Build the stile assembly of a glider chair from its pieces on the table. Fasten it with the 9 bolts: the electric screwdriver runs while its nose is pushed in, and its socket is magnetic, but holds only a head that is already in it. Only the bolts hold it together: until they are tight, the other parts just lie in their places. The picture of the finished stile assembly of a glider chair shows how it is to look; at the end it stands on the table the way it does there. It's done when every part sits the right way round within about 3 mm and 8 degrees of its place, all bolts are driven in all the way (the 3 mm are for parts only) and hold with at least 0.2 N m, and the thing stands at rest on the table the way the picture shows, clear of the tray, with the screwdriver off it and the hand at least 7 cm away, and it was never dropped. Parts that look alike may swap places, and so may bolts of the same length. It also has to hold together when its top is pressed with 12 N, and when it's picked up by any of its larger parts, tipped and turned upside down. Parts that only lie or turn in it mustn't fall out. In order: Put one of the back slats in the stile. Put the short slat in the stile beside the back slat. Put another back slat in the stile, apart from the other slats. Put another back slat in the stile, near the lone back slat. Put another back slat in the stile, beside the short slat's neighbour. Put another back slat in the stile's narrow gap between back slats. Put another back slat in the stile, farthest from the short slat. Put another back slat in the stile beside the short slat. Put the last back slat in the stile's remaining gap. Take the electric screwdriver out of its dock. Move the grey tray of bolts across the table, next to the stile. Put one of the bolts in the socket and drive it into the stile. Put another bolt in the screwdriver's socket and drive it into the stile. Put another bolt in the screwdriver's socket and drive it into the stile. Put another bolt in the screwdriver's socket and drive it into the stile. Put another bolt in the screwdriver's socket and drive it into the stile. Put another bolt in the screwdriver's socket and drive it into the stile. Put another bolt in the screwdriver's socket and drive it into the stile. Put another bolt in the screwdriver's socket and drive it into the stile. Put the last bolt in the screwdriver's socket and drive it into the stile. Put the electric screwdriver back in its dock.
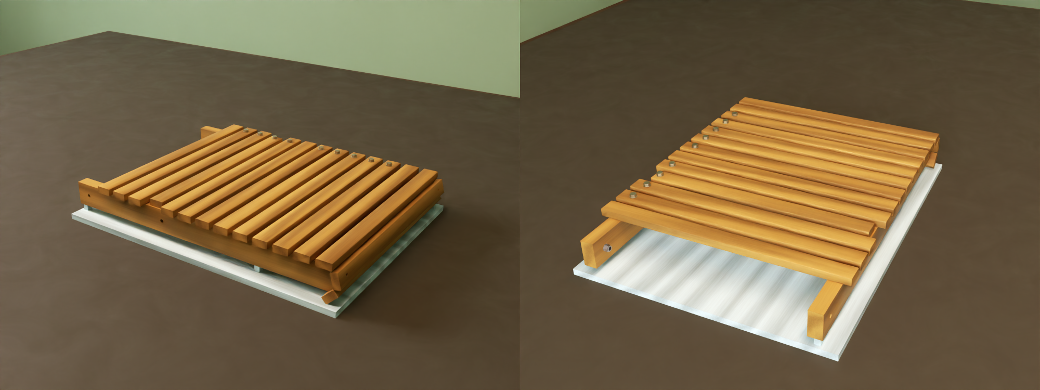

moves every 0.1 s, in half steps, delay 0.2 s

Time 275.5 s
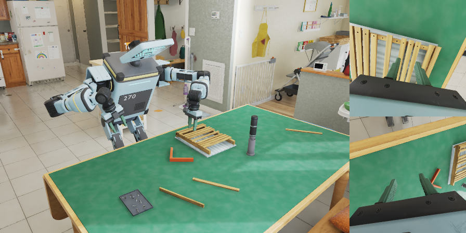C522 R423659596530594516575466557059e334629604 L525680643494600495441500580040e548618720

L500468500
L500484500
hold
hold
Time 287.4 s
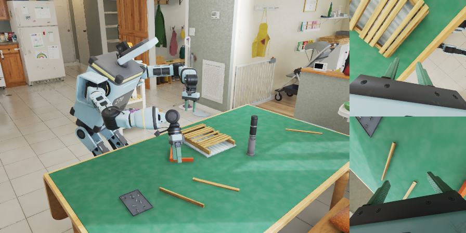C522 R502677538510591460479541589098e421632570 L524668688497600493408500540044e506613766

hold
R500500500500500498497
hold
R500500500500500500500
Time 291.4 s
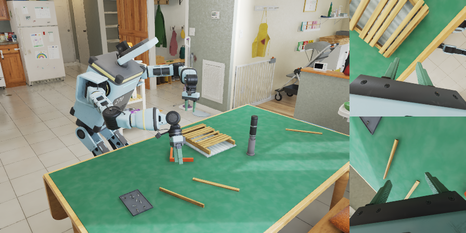C522 R503678535514590459485543589082e419633569 L524668688497600493408500540044e506613766

R508520414513536437480
R511522409517536431500
R511524409521534431487
R508528418520530439500
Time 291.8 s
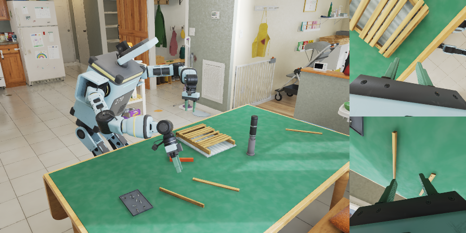C522 R505681521536584459518537591051e412637567 L524668688497600493408500540044e506613766

R505532436520524449500
R503536456515516465500
R500536474507508480500
R501530490503504490500
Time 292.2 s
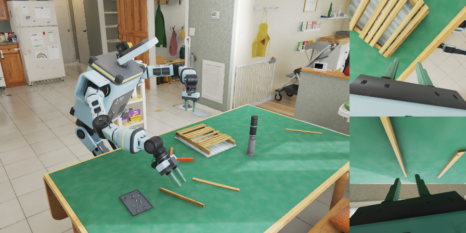C522 R506687504561569460548508587038e409644567 L524668688497600493408500540044e506613766

R500524498500502496503
R500512502
R500504500500500500495
hold
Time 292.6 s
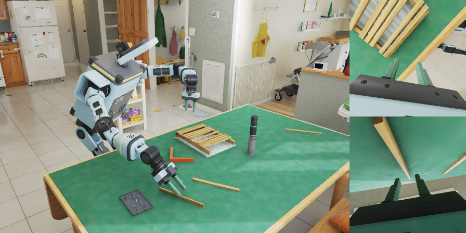C522 R507694501565564460552500585041e411647569 L524668688497600493408500540044e506613766

hold
hold
hold
hold
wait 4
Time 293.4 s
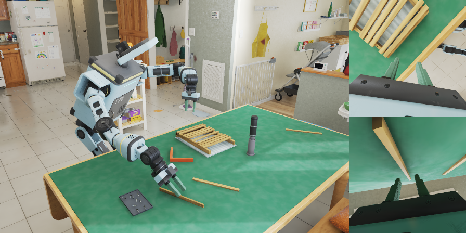C522 R507694501565564460552500585036e411647570 L524668688497600493408500540044e506613766

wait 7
R500504500
R498510500
R500518500
R500524498
R500522500
R500516500
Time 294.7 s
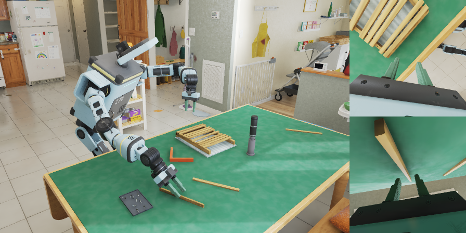C522 R506696501565564460552500585036e412648570 L524668688497600493408500540044e506613766

R500508500
hold
R500502500500500500464
hold
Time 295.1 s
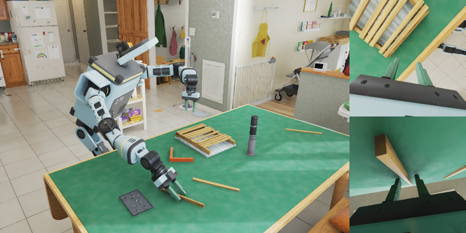C522 R506700500566564460552500585036e414649572 L524668688497600493408500540044e506613766

hold
hold
hold
hold
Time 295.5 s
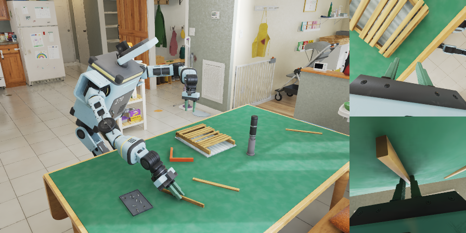C522 R506700500566564460552500585007e414649572 L524668688497600493408500540044e506613766

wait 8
R500500500
R500494500 L498500498500496500500
R500484502 L496498496498492502504
R500468502 L493494491496484504500
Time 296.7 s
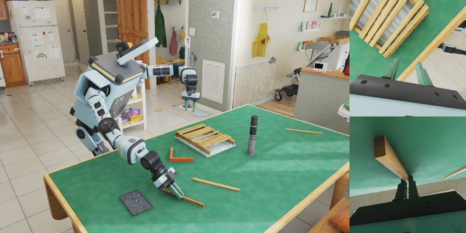C522 R506700500566564460552500585006e414649572 L524668688497600493408500540044e506613766

R498452502500500502500 L489492489491476507500
R495442514504498504500 L483490483489466509500
R490440529507496509500 L480488478489458513500
R482448553511494513500 L476484472487450517500
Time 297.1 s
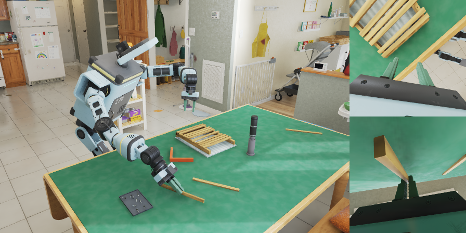C522 R506692501565565460552500585006e410647569 L522667686495599488403498526048e506613767

R475456574517492517500 L474482470487446519503
R469464590520490522500 L472482470486446521500
R469466598522488524500 L472482470486446523500
R471468600524488524500 L472482472488446525500e499500510
